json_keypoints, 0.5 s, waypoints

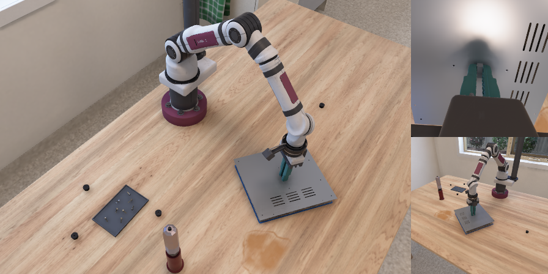R 456 -52 46, 0 0 -100, 82 -57 0, 8. Camera 638 -694 986, -39 50 -77, 78 62 1
{"arm": {"points": [455.7, -52.8, 166.4, 444.3, -44.4, 46.5, 467.0, -60.0, 46.4]}}

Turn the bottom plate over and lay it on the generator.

{"arm": {"points": [457.0, -51.6, 165.4, 440.6, -39.8, 45.5, 473.1, -62.3, 45.4]}}
